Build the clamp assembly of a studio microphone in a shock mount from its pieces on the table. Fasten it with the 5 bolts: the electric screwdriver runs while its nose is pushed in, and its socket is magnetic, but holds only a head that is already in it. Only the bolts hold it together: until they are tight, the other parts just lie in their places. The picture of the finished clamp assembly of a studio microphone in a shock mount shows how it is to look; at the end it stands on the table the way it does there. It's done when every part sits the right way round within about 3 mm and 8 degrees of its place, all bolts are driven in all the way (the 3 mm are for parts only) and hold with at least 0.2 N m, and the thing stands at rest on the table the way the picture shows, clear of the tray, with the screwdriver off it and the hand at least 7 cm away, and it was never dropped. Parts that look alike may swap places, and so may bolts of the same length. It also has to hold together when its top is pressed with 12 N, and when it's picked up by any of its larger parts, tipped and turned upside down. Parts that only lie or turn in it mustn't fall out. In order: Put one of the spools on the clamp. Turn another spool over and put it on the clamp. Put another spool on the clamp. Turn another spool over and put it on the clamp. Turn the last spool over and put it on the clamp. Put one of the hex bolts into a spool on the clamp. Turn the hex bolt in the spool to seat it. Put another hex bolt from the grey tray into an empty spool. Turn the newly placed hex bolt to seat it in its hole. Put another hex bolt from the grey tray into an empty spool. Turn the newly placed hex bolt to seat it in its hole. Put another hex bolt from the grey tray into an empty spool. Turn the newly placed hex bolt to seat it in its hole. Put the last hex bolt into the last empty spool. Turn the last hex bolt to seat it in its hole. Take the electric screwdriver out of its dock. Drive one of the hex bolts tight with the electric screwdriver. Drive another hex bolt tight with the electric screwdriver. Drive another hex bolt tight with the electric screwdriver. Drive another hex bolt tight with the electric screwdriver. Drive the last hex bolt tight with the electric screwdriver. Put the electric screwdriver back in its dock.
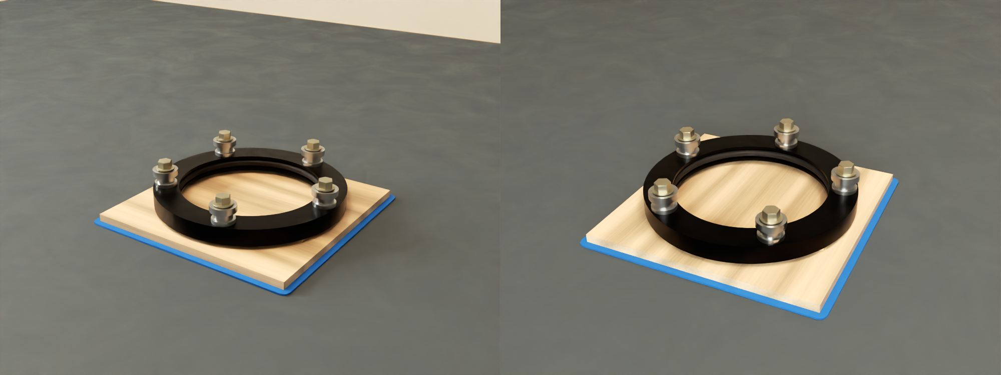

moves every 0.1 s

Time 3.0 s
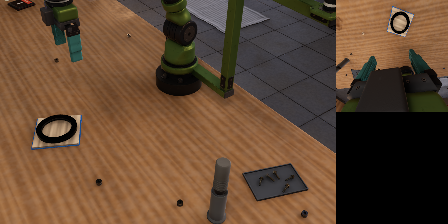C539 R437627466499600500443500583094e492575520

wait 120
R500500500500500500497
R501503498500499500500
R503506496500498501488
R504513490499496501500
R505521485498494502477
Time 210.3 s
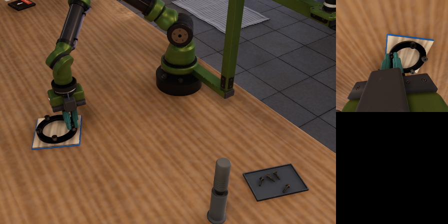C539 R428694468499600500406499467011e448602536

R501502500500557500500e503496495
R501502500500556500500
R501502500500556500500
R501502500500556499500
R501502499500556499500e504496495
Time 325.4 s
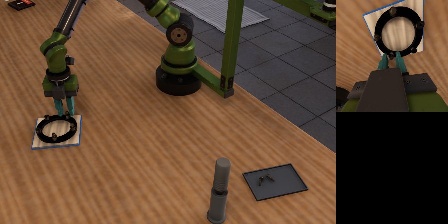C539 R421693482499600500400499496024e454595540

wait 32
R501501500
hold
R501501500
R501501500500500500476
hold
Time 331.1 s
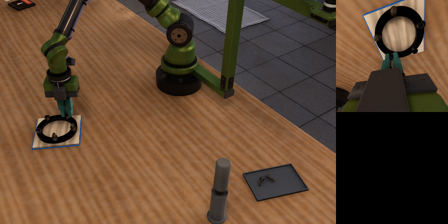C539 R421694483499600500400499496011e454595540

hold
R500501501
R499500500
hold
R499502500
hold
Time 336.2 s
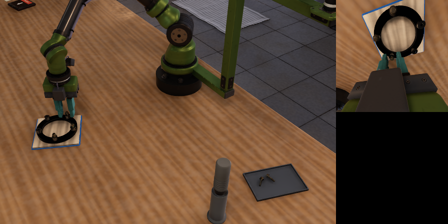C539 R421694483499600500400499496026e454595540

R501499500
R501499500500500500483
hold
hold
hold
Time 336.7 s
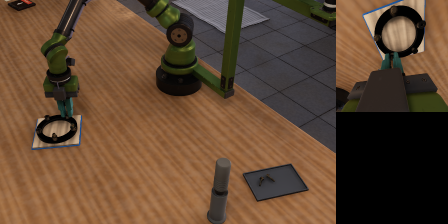C539 R421694483499600500400499496012e454595540

hold
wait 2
R501501499
R501501499500506500500
R501501499500515500500
R502501499500528499500
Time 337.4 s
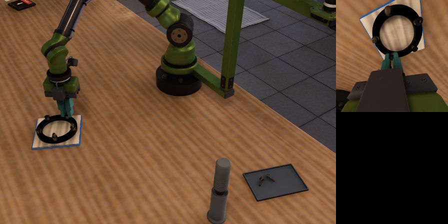C539 R421694483499600500401499512011e455595539

R501501499500543499500
R500501500500552500500e505495493
R500501500500555500500
R500500501500556500500
R500500501500556500500
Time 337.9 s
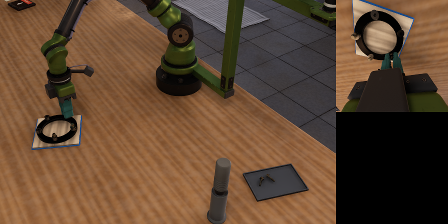C539 R421694483499600500454500589011e458592534

R500500501500555500500e507495491
R500500501500555500500
R501500501500556500500
R501500500500556500500
R501500500500555500500e506497490
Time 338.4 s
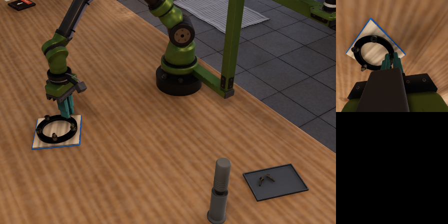C539 R421694483499600500543501590011e462588529

R501500500500555500500
R500500500500556500500
R500500500500556499500
R500500500500556500500
R500500500500555500500e506498490
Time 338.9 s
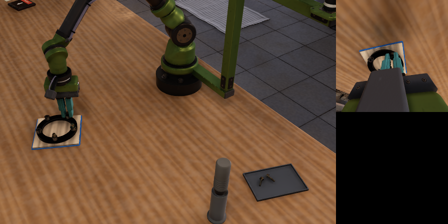C539 R421694482499600500600501499011e466587522

R500500500500555500500
R500500501500556500500
R500500500500556500500
R501500500500556500500e511499483
R501500500500550500500e516500473
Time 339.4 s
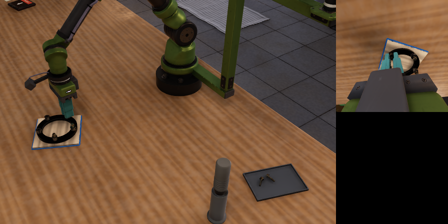C539 R422694483499600500551500414012e470586516

R501500500500539499500e522502464
R501500500501531500500e524507458
R500500500501529500500e525511457
R500500500500527500500e524516458
R500500500500525500513e521519461
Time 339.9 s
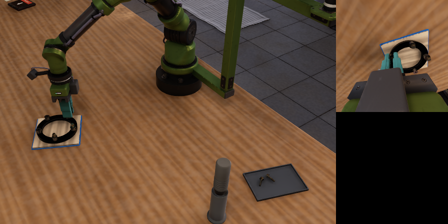C539 R422694483500600499501499400011e483590495

R499500500500517501500e515515474
hold
hold
R499500500501500500500
hold
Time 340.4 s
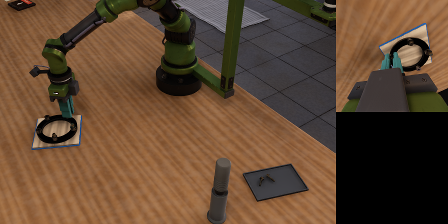C539 R422694483500600500486500401011e487594488

hold
hold
hold
hold
hold
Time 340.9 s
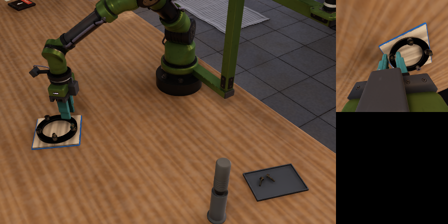C539 R422694482500600500486500401024e487594488

hold
hold
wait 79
R500498500
R500494500e503499499
R502488499500498500500e508499498
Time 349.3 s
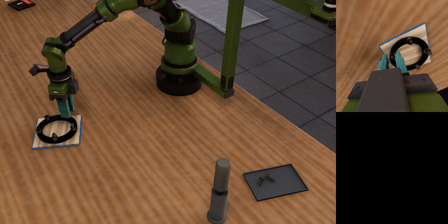C539 R422692483500600500486500401024e487594488

R505481498500494499500e514497497
R511474495500488499500e520495497
R520470491500481498500e525489503
R529470488500473497500
R536472485501467496500
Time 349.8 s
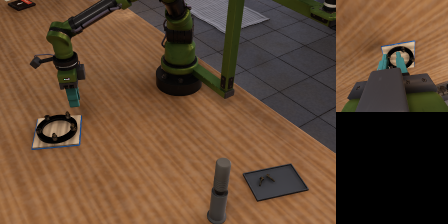C539 R432678478503600500520500402024e498588490

R540474483501464496500
R542477483502463496500
R542479483502463497504e511480534
R541482482503463497500e503482536
R541485481503463497500e499487529
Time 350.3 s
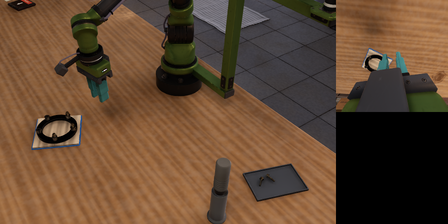C539 R454667469506600508578501438024e506577507

R541489480503463497500e499492520
R541491480503463498500
R542492481503464499500e503497508
R543494481504463499500
R541497482504463499500e502500501
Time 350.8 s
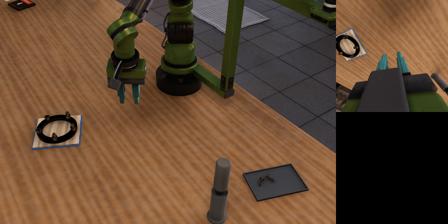C539 R477662459499599517600501503028e508574513

R542499483504463500503
R542499485503464501500e504500499
R543500484503464501500
R542501483503464501500e503503493
R542502481503463502495
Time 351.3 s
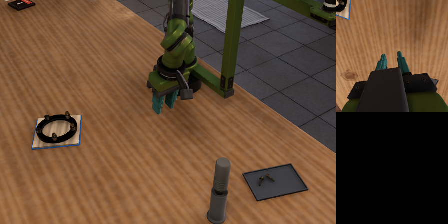C539 R500662450484597517576501566031e510575512

R540503480503463502500e503505487
R541505481502463502500
R541506482501464503505e502506486
R543507481501463503500e501508484
R541508480501463503500
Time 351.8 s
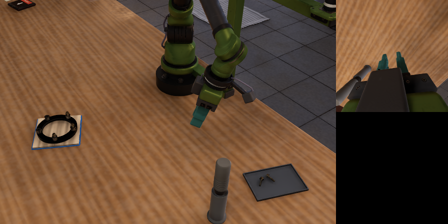C539 R520665440471596506523501597026e512578504

R541511481500463503500e504510481
R540514482499463503500e502512480
R539518482499463503500e502513479
R540521482498463503500e504515478
R540524482498463503500e502518476
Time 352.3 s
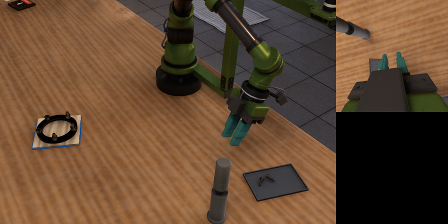C539 R544674429469593481449500586026e514585493

R541528482498463503500e502522474
R540531482497465502500e503524474
R536532484497468501500e503525475
R529531487498474501500e500525478
R520528491498481501500
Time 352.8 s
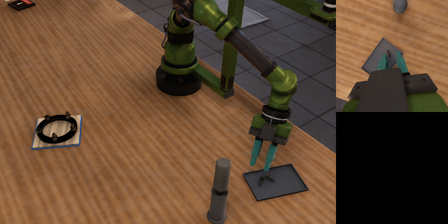C539 R563690421481591462410500544026e515598479

R512522495498488500500
R505514498
R502507500
R500503500500500500500
hold
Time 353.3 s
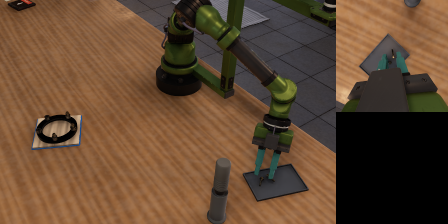C539 R565696420484590460407500537026e517602476

hold
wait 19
R500500500500500500503
R499500499496500501500e498501499
R497500498491500503495e499502498
R497500498487499506500e503504498
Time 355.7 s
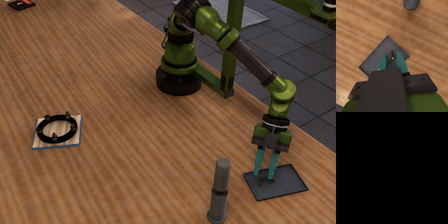C539 R564696420482587454407501537030e516602476

R498500497484499507490e507506496
R498502497484499506500e508508495
R498503498486500505500e508509495
R499504499491500504500e506509495
R499505500496500502500
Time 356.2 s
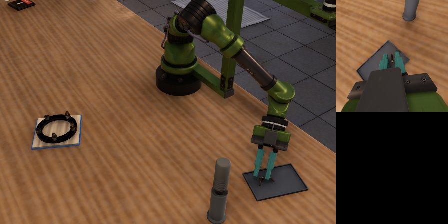C539 R563696419475572435407501536020e520606473

R500506500e497508495
R500505501
R500504500e495508495
R500503500
R500503500e496507496
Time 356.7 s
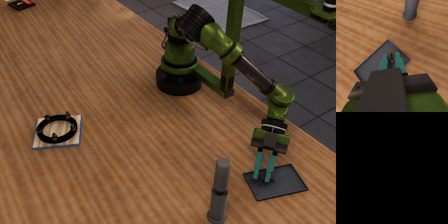C539 R563699419474570434407500536020e518610471

R501504500
R500500500
hold
hold
hold
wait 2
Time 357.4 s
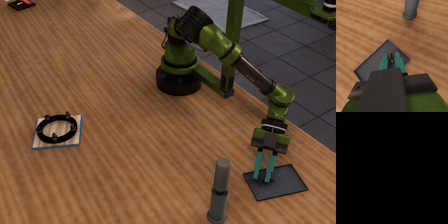C539 R563699419474570434407500536020e518611470

hold
hold
hold
hold
hold
R500500500500500500481
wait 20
R500498500
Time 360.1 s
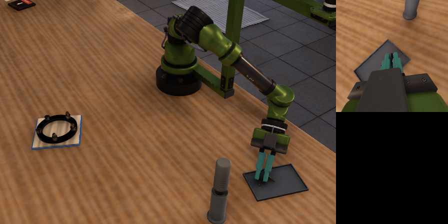C539 R563699419474570434407500536011e518611470

R499495500
R495492502501501499500
R489488504502504499500
R482485507503506499500
R475482510505509498500
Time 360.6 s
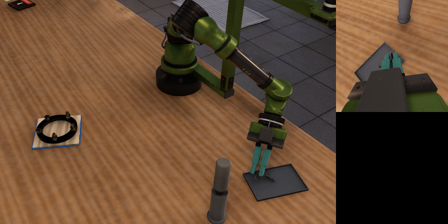C539 R559694420472572437409501541011e514606473

R467482513506511497500
R460484516507514496500
R454486519508516495500
R450487520508516494500
R447488520508516494500
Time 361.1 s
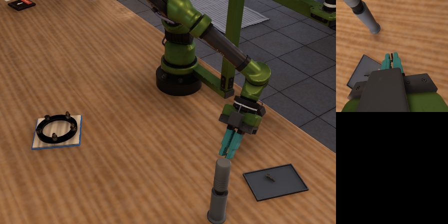C539 R537685429465582455422501562011e497596482

R447491521508517494500
R448493522508518493500e462491528
R450494521507517492500
R450496519506517492500
R450497519506517492500
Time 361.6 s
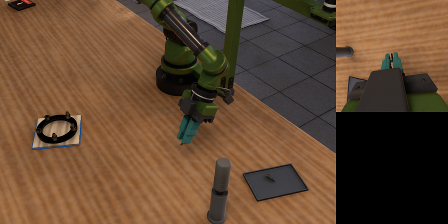C539 R509681440467591477445501583011e477590499

R450498520506517491500e468501533
R448500519505517491500
R448500519504517491500
R449497519503517491500e476504537
R449497520503516491500
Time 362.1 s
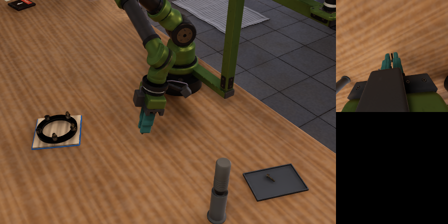C539 R481681451479598494474501597011e462592518

R448499520502516491500
R448500519501516491500e482510532
R449502519501516490500
R450503520501517490500
R449502521500517491500
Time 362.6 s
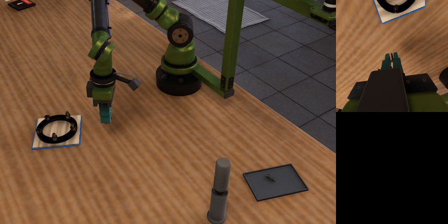C539 R454681461497600500504500600011e452597535

R450502521499516491500e487515524
R452503520498516491500
R453504519498516491500
R453504519497516491500e489519515
R453506518497516491500
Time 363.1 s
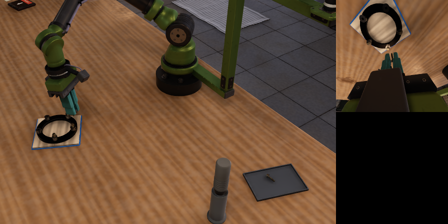C539 R427682472514599494534500594011e446606546

R453507517497515492500
R459508514496513494500
R466510513496511495500
R474510511497509496500e492518504
R482508509498506497500
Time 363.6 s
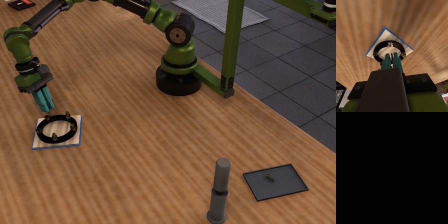C539 R408686479523596485553501585011e441616549

R489506506499504498500
R495504503
R499502501
R500501500
hold
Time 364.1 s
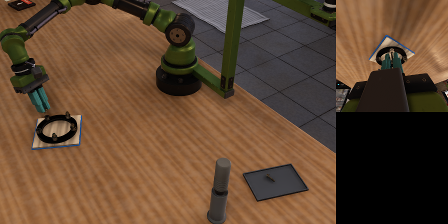C539 R404689482525595482557500582011e440618549

hold
R500500500
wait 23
R500501500
R501502501
R502504501
R501504500
R500504500
